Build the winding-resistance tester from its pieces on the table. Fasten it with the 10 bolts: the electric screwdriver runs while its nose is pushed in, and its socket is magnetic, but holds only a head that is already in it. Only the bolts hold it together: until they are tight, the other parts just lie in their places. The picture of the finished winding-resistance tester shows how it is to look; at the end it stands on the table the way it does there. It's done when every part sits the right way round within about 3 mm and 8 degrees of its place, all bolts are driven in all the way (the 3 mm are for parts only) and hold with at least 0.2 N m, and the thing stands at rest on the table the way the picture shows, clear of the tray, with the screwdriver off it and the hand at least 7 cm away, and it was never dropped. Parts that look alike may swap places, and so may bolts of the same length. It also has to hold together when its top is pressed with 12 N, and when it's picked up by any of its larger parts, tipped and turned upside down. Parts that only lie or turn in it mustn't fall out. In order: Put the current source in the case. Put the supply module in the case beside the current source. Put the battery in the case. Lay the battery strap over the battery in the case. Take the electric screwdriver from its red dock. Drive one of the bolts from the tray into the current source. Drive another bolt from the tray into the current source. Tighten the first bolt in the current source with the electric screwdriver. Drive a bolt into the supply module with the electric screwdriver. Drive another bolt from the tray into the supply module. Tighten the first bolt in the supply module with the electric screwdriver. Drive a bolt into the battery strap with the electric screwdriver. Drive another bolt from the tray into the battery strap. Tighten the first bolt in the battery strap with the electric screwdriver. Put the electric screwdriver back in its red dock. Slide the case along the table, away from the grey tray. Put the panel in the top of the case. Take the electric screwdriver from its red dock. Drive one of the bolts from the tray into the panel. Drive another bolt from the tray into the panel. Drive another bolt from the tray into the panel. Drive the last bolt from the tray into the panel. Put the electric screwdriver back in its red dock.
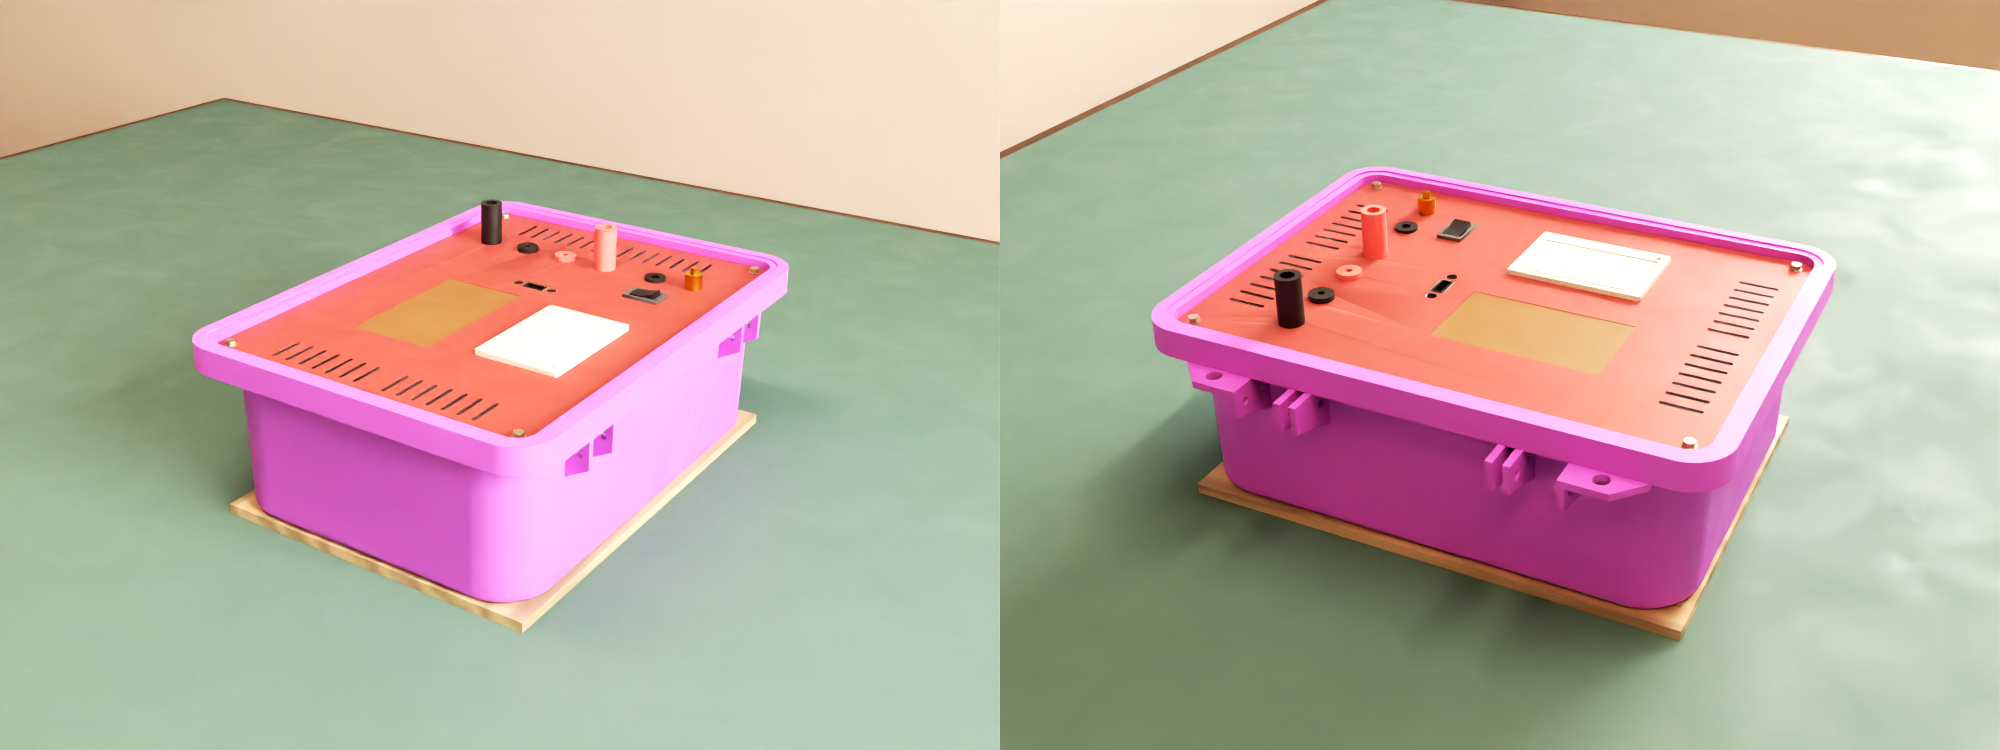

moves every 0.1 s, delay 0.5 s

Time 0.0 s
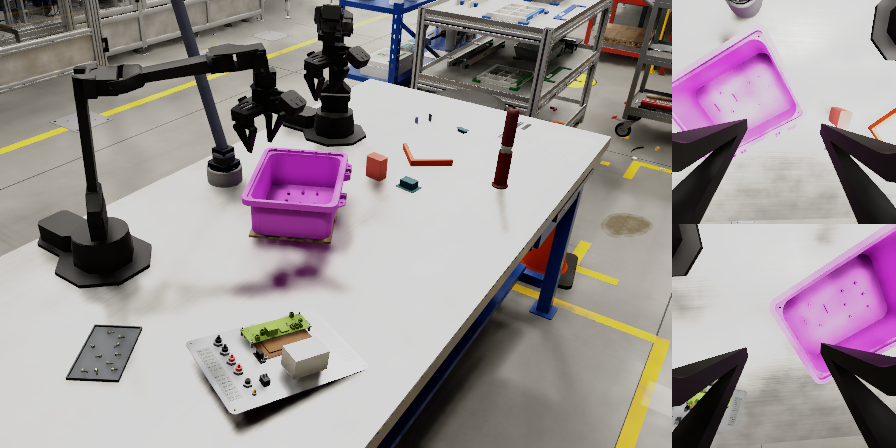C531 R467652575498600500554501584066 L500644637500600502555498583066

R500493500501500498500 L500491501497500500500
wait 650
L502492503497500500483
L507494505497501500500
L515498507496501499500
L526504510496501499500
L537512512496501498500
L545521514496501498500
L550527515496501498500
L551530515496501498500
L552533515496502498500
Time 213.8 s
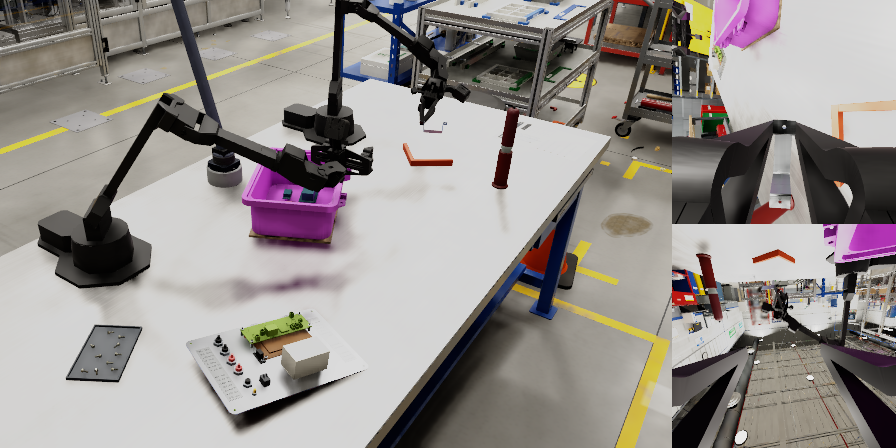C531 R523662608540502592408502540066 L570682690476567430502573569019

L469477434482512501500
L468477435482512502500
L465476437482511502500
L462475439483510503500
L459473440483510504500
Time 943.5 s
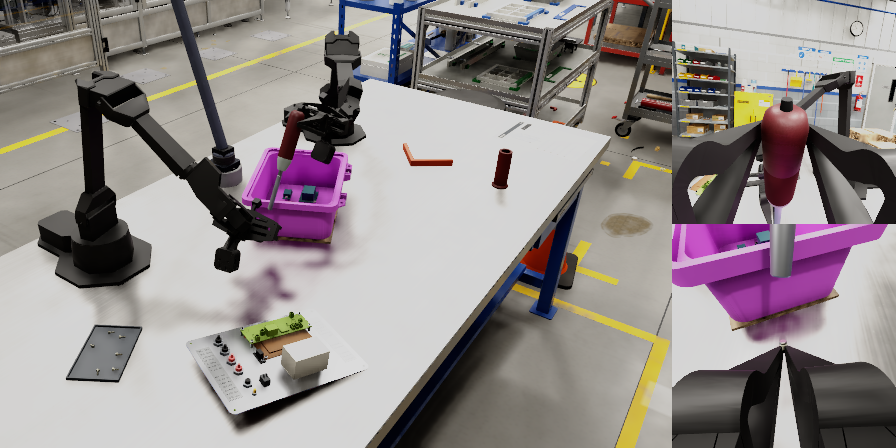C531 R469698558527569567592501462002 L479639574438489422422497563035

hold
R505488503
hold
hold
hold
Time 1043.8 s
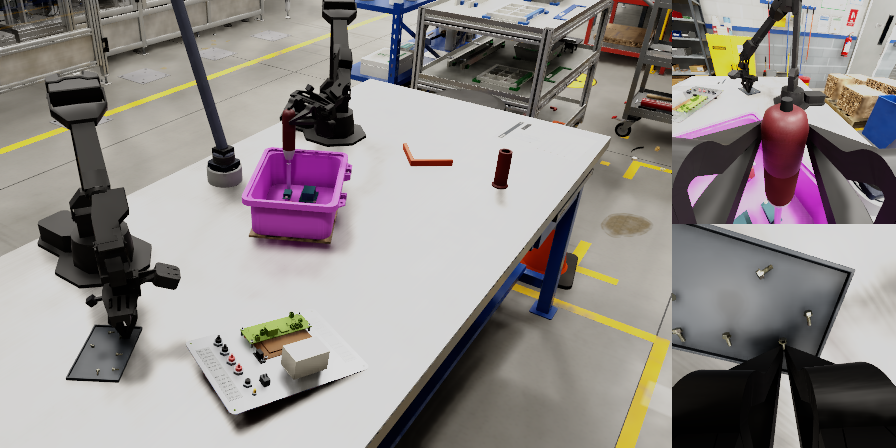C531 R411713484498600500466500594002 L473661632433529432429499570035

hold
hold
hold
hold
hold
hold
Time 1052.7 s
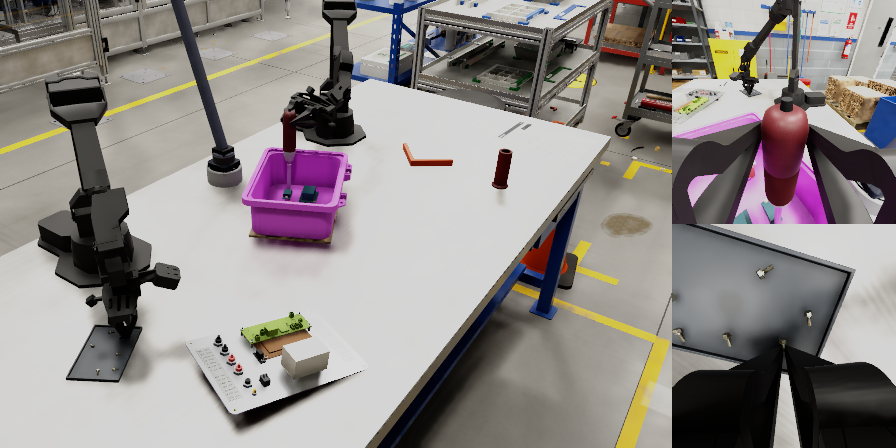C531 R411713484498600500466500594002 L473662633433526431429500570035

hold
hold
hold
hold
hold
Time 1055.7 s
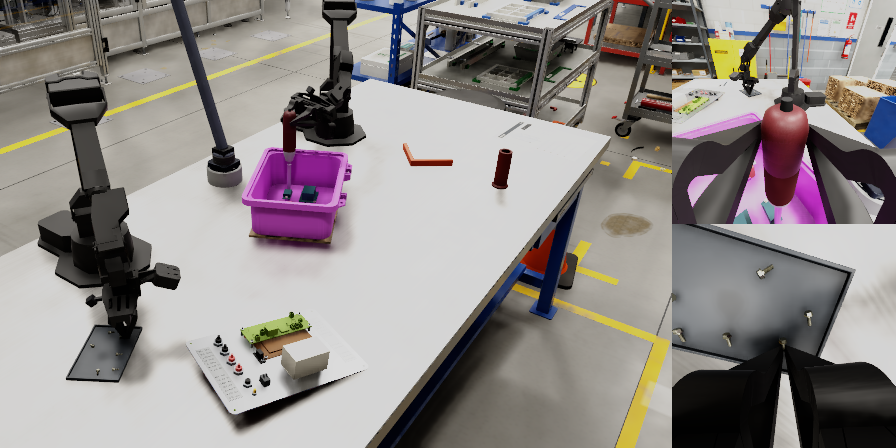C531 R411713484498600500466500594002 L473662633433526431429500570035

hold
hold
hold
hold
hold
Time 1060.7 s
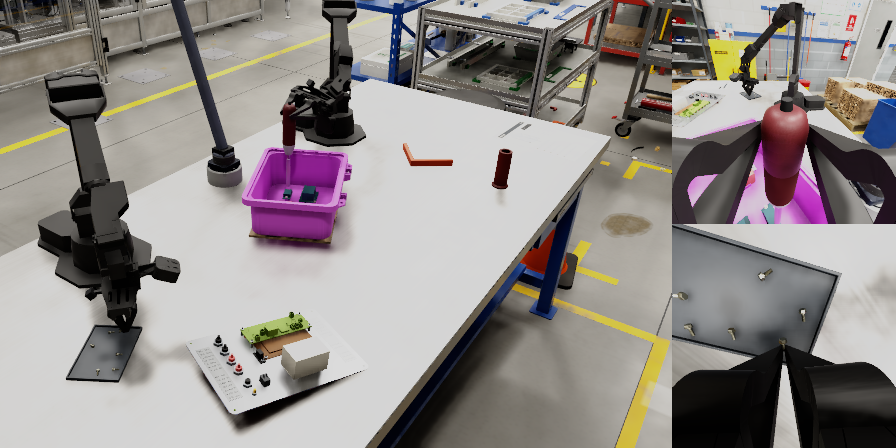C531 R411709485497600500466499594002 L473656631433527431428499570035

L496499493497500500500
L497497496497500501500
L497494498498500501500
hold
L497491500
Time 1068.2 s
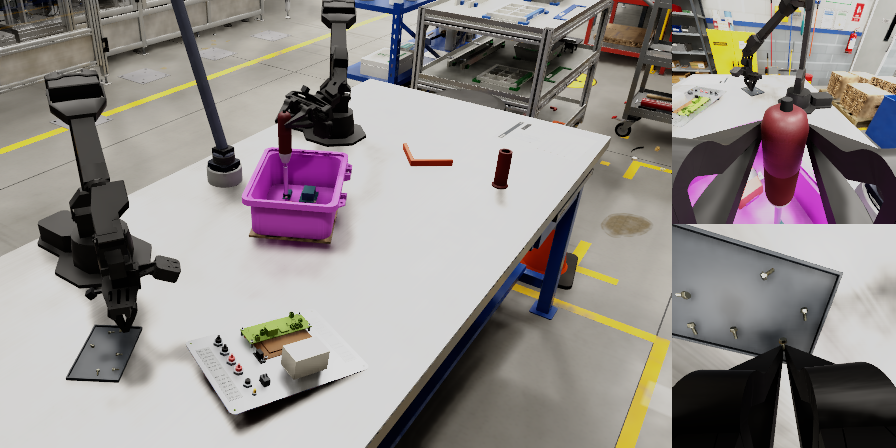C531 R411709484497600499466500594002 L471658620434531431428499569035

hold
hold
hold
hold
hold
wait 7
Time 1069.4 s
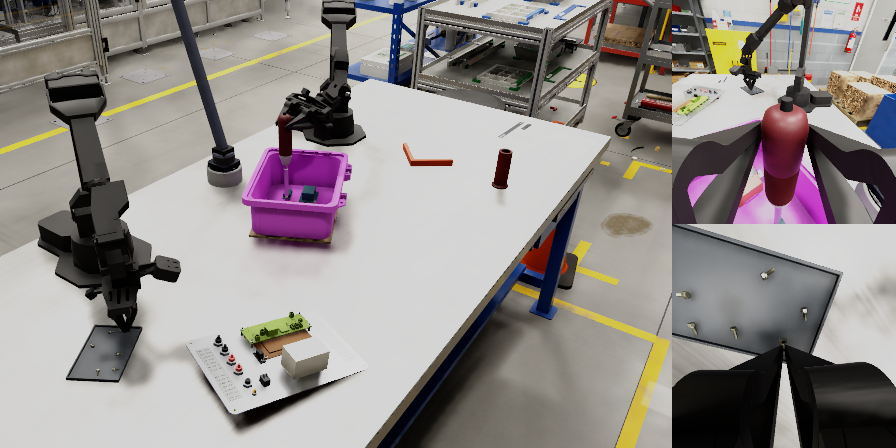C531 R411709484497600499466500594002 L471660621434531432428499569035

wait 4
L501490498
hold
hold
L501491498
L502492499
L502493500
L503493501
L503493502
L504493502
hold
hold
hold
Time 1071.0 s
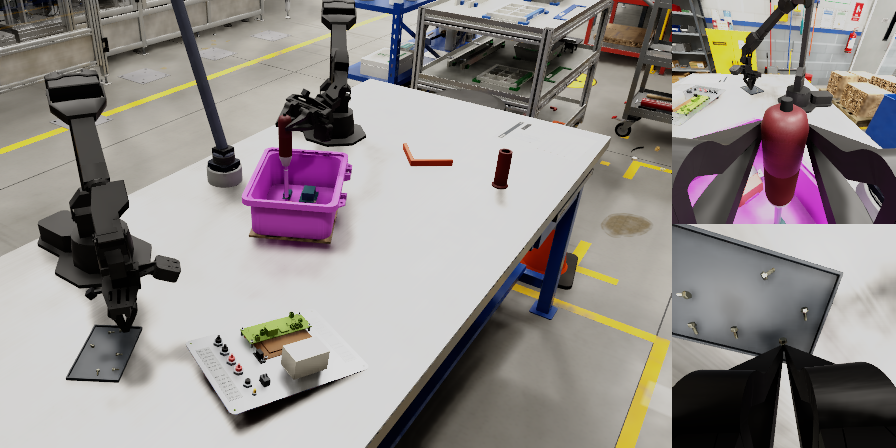C531 R411709484497600499466500594002 L471661621434531432428499569035

hold
hold
hold
hold
hold
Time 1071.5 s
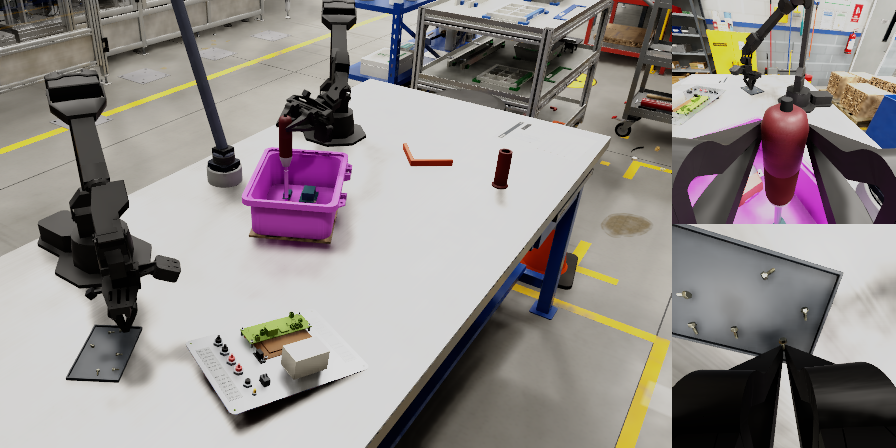C531 R411709484497600499466500594002 L471661621434531432428499569035

hold
hold
L503493501
L503494502
L503496502
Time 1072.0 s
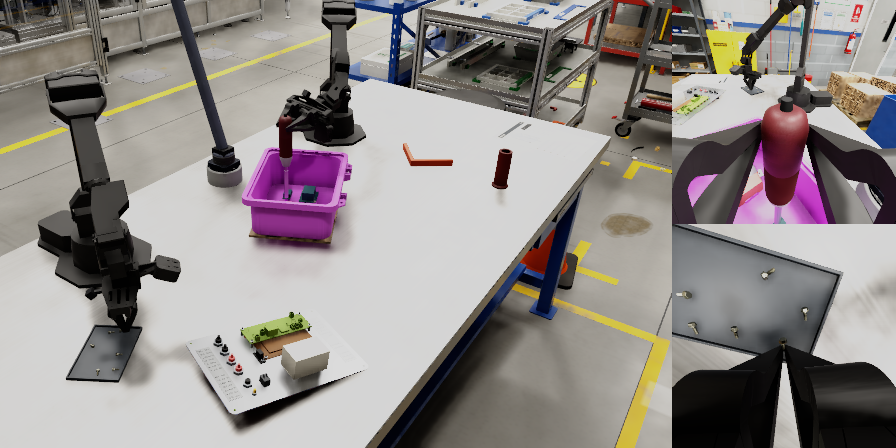C531 R411709484497600499466500594002 L471661621434530432428499569035

L503497502
L502498502
L503499503
L503501503
L503502503
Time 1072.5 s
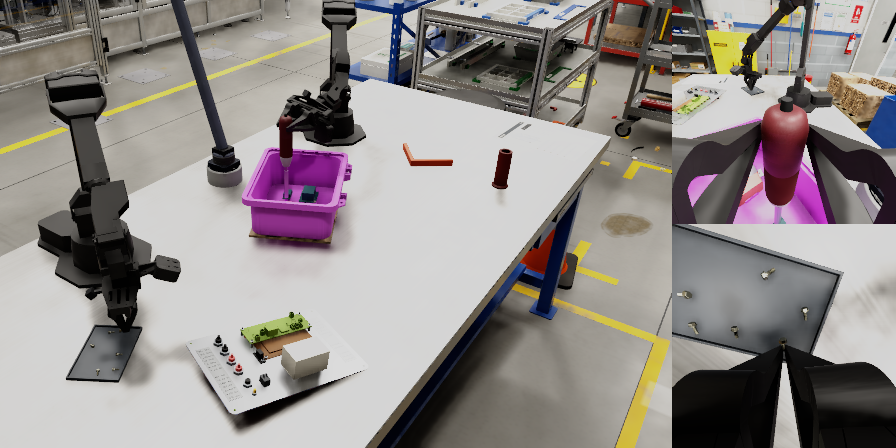C531 R411709484497600499466500594002 L472661621434530431428499569035

L503503503
L503503503
L503503503
hold
hold
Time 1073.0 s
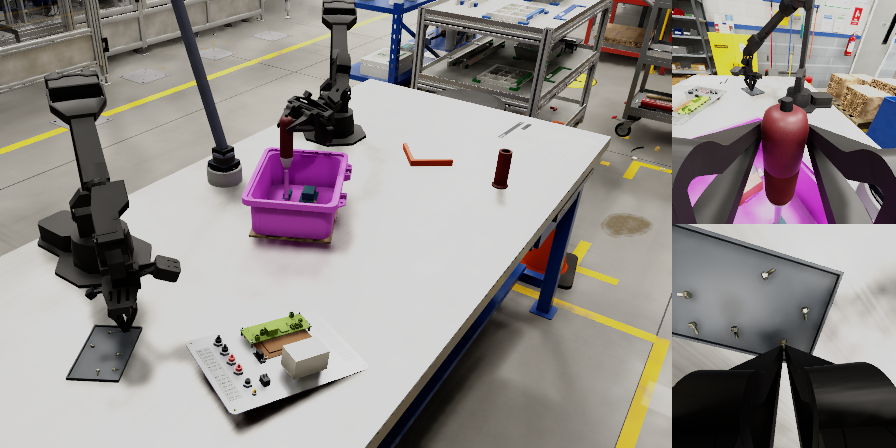C531 R411709484497600499466500594002 L472662622433529431428499569035

hold
hold
hold
hold
hold
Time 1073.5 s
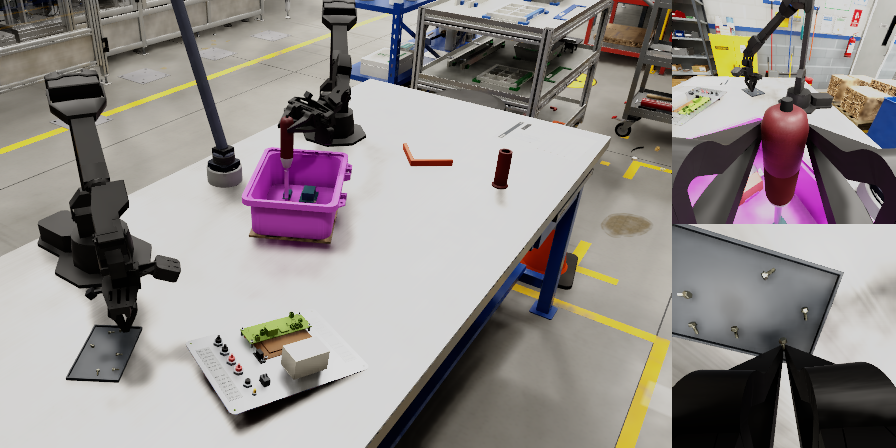C531 R411709484497600499466500594002 L472662622433528431428499569035

hold
hold
hold
hold
hold
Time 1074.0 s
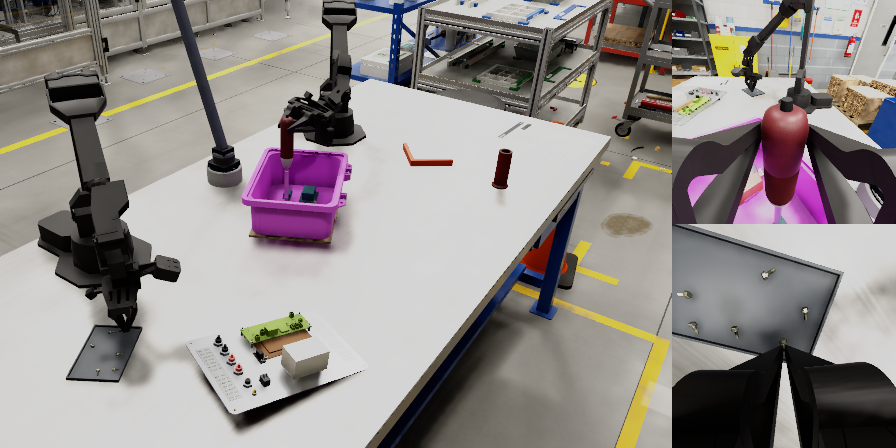C531 R411709484497600499466500594002 L472662622433528431428499569035

hold
hold
hold
hold
hold
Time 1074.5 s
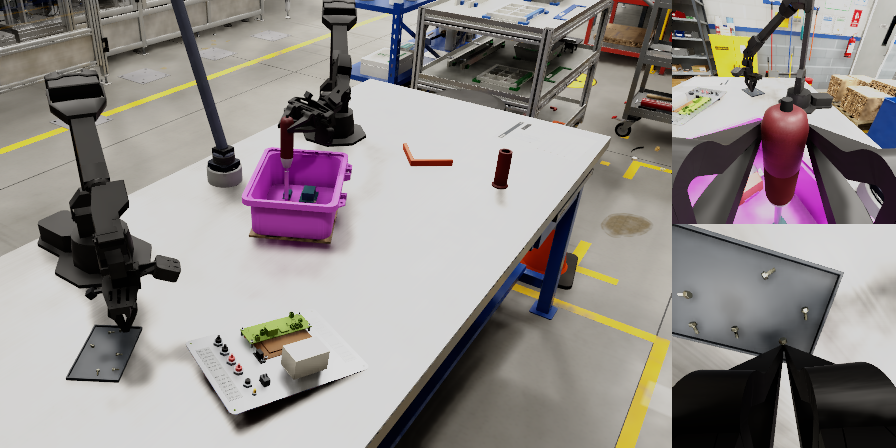C531 R411709484497600499466500594002 L472662622433528431428499569035

hold
hold
hold
hold
hold
L503502501
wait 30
L503502501
hold
hold
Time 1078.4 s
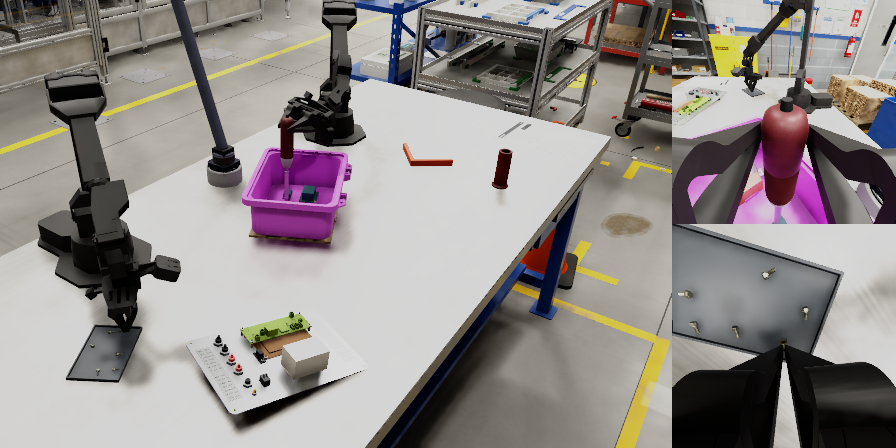C531 R411709484497600499466500594002 L472662622433528431428499569035

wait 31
R506493499499503498500 L502491500498500500500
R511492503500508496500 L502476499495500501500
R519492512502516494500 L501469498493500502500
R527492521505524492500 L500467498
R535491530508532491500 L500464498
R540490537512537491500 L500460498
R543488541515540491500 L501451498493499502500
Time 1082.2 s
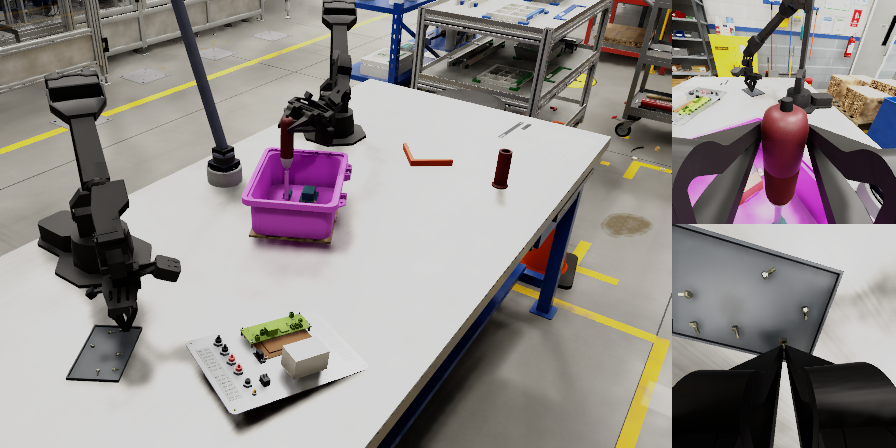C531 R411709484498600500468500595002 L472662622433528431428499569035

R545486543518542492500 L501442498
R544487545520542495500 L502434499
R543489547523542498500 L503426500492498500500
R542489549524540500500 L504419499491498500500
R541489550526539502500 L506415496490498501500
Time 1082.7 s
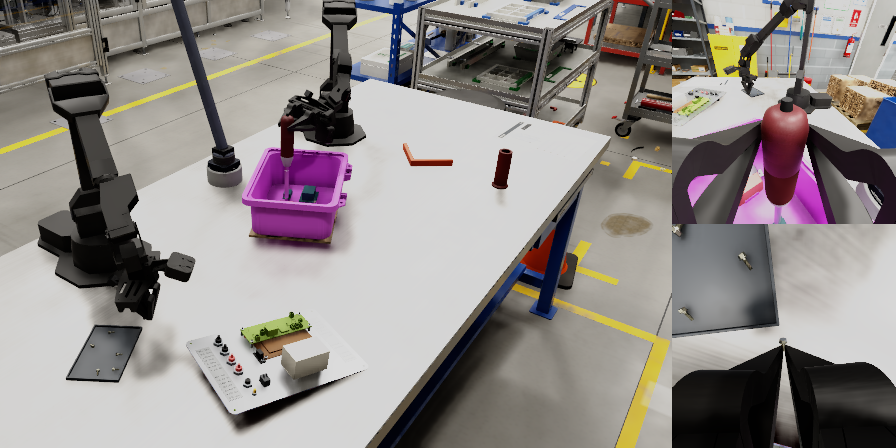C531 R422707493508599509506491599002 L472661622433528431428498569035

R540488551527538504500 L507421486490498503500
R539488553528537506500 L508431474489498505500
R536488555529536509500 L510443461487498507500
R534489557530534511500 L512460449486498508500
R532489558531533513500 L513470442485498510500
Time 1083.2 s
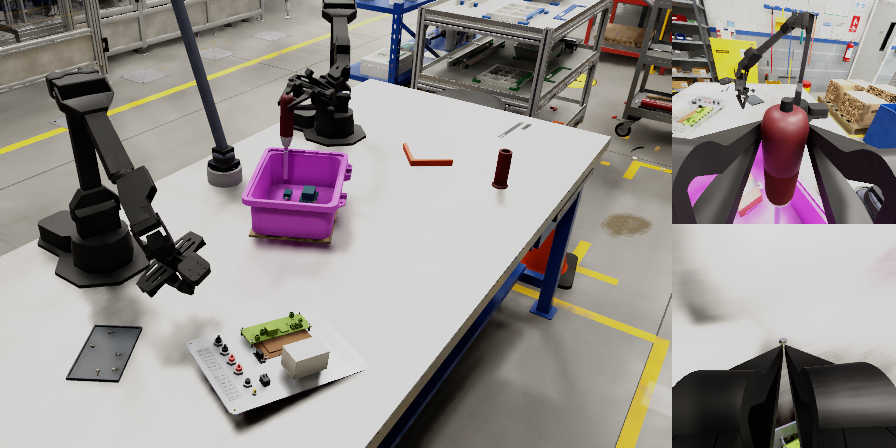C531 R439704510524593527559464572002 L473645621434527430427498568035

R530489557531532515500 L513476439484497511500
R528488557532530518500 L512483439484497512500
R526487557532528521500 L511488440484497512500
R525485555530525521500 L511493444485496511500
R526481551527522519500 L511495451486497510500
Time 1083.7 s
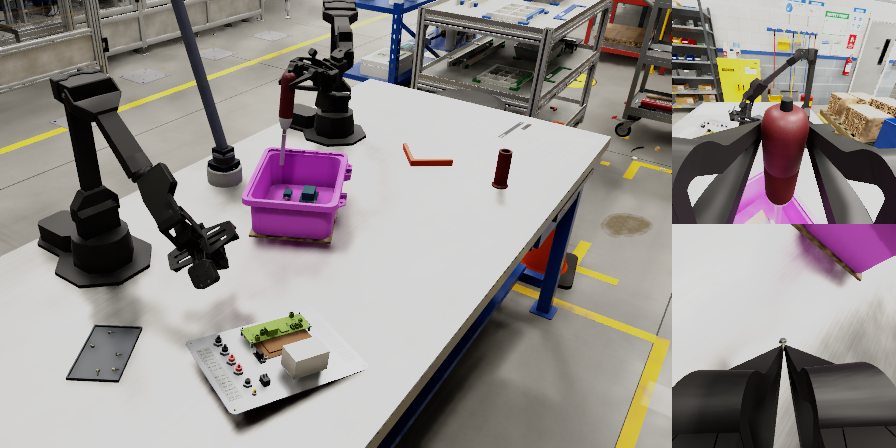C531 R454700530534581547587454516002 L475629608434516427426500567035

R524477542522517514500 L509493462488497508500
R520473531516512508500 L507489474490498507500
R515476520510507504500 L504482485
R511480511 L502477494
R508482505
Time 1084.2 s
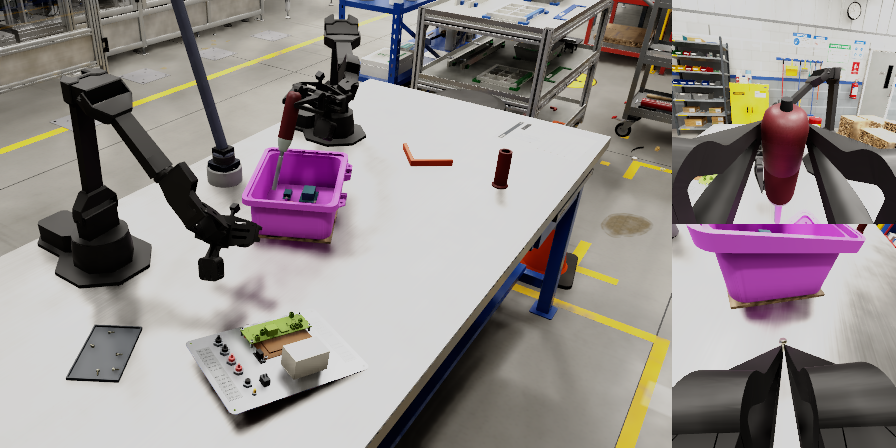C531 R464697551538567564591484463002 L478633584436496423423500564035

hold
L498470504
L496467506493501501500
L496466507
L495466507
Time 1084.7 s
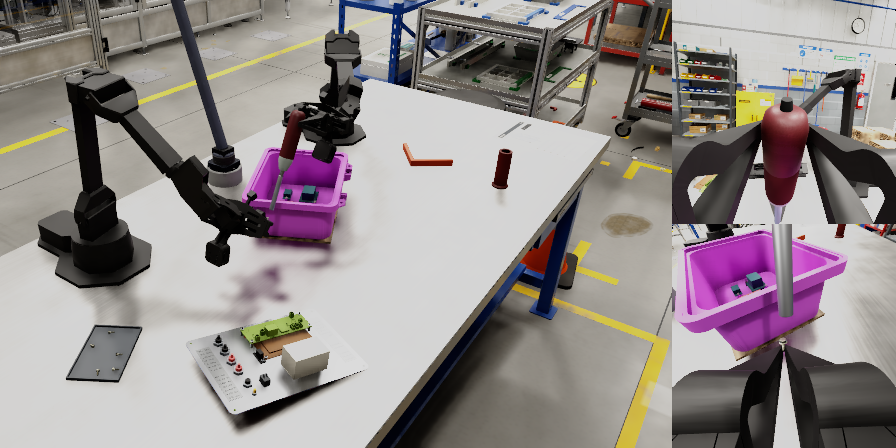C531 R470692561539559571586504449002 L480639574439489422421498562035

hold
R505489501
hold
L496466507
hold
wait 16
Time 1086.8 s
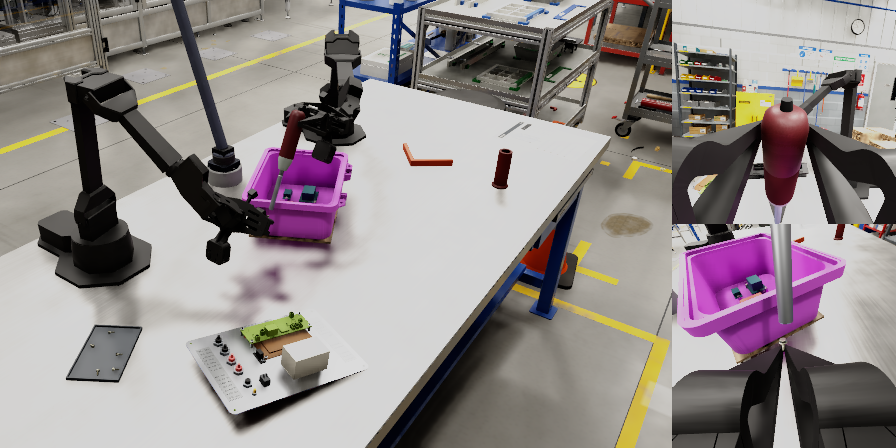C531 R470691561539559571586504449002 L480638574439489422421498562035

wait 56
R505490501 L497468506
R506487501 L497470506494501501500
R508484502 L497473506495501501500
R509481503 L498476505
R509480503 L498479504496501501500
hold
R506485502
hold
hold
R505488501
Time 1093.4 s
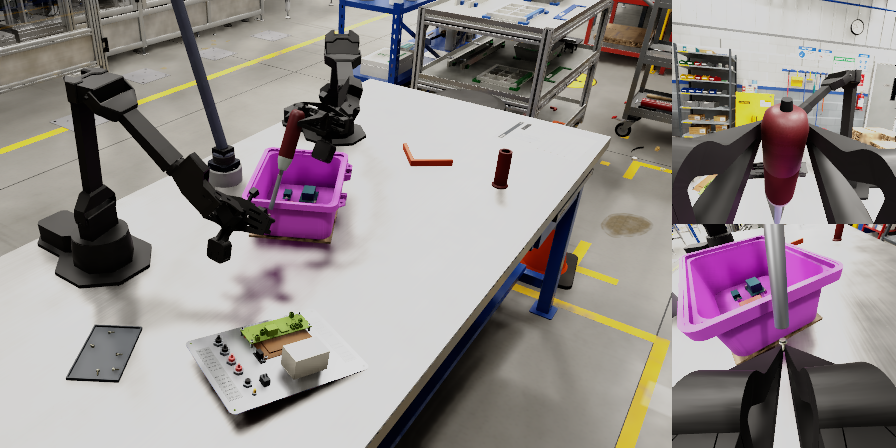C531 R471690561539559571586505448002 L480638574439489422422498562035

hold
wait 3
R503488499
hold
hold
hold
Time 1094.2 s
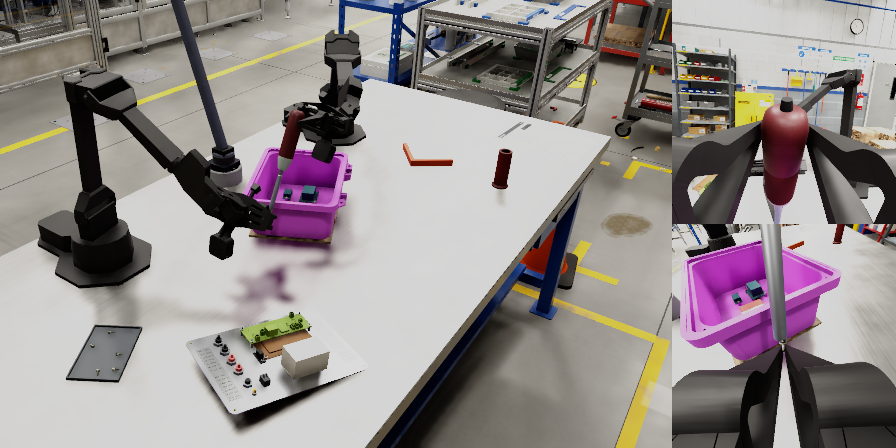C531 R472688562539559571586504449002 L479638574438489422422498562035

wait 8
R504489499
R503488499
R503487499
R504486500
R504485500
R505483501
R506481501
R506480501 L499479504496500501500
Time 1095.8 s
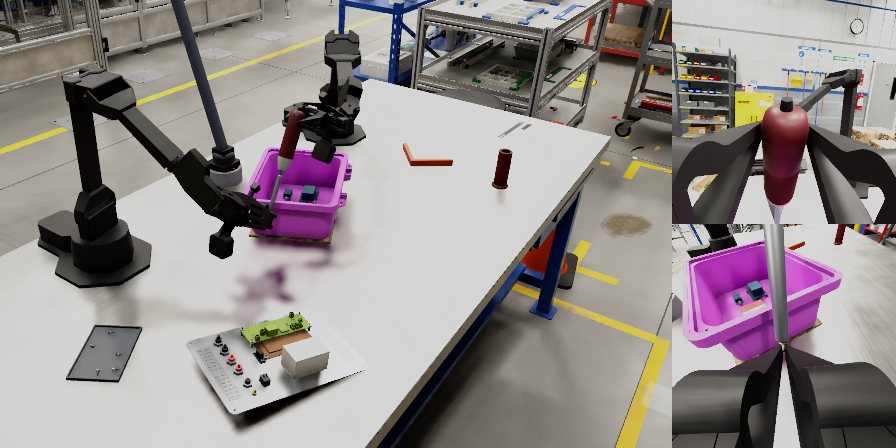C531 R471688562539559571586504449002 L479638574438489422422498562035

R507479501
hold
hold
L498480504
hold
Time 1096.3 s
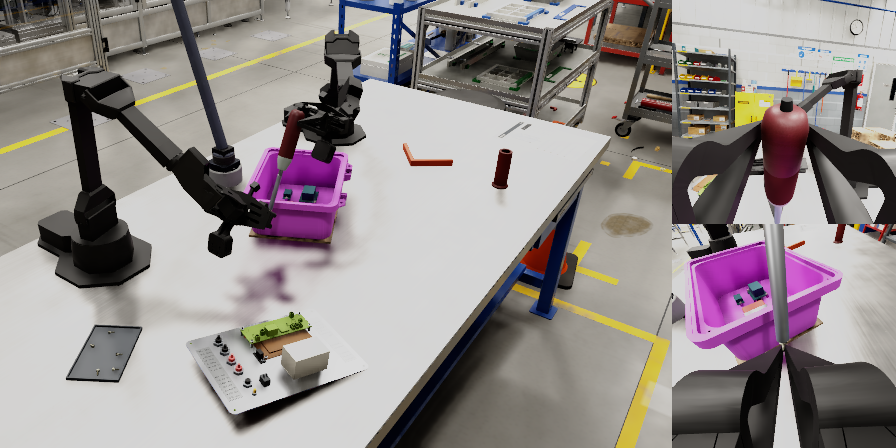C531 R471687562538559571586505449002 L479638574438489422422498562035

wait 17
R506484502500500495516
R504489501500500496500
R502494500500500498500
R501497500
hold
